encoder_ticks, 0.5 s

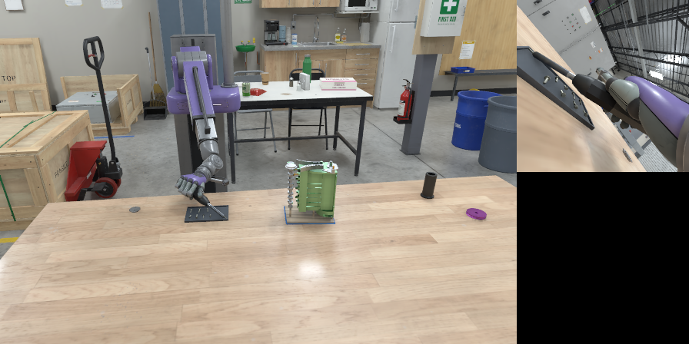R joints -11 54 83 -123 -46 123, 700 0 30, 60 -45 -66, 69 -13 71, 0, tips 65 96 79, 21 44 88, 5 35 83, -11 31 77, -27 39 73. Torso joints 679. Base. Camera 1829 171 659, -91 7 -42, 8 100 -1
1919,2662,83,654,1529,3448,0,65,96,79,21,44,88,5,35,83,-11,31,77,-27,39,73,679,0,0,2048

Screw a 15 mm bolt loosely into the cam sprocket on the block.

1924,2683,63,673,1544,3418,0,64,95,80,21,42,84,5,34,77,-11,31,73,-27,39,71,679,0,0,2048
